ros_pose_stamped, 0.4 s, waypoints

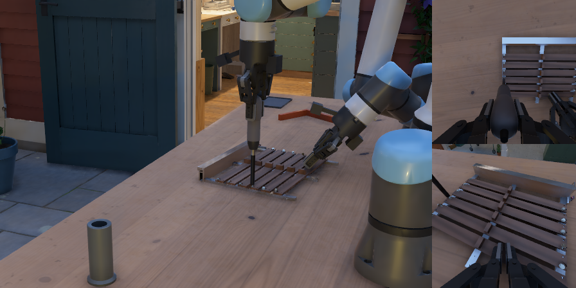R 308 1 38, 62 17 -76, 26 -97 -1, 6. L 406 176 196, 0 1 -100, -14 -99 -1, 34. Camera 13 1418 513, 35 -89 -29, -93 -37 1
right_pose: {position: {x: 0.3079, y: 0.0009, z: 0.0384}, orientation: {x: -0.931, y: -0.121, z: -0.341, w: 0.049}}
right_gripper: {position: 0.0061}
left_pose: {position: {x: 0.4056, y: 0.1761, z: 0.1962}, orientation: {x: -0.997, y: 0.072, z: 0.000, w: 0.003}}
left_gripper: {position: 0.0337}

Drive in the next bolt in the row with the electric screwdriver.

right_pose: {position: {x: 0.3080, y: 0.0008, z: 0.0330}, orientation: {x: -0.934, y: -0.120, z: -0.333, w: 0.049}}
right_gripper: {position: 0.0080}
left_pose: {position: {x: 0.3883, y: 0.1779, z: 0.2050}, orientation: {x: -0.997, y: 0.072, z: 0.003, w: 0.005}}
left_gripper: {position: 0.0240}
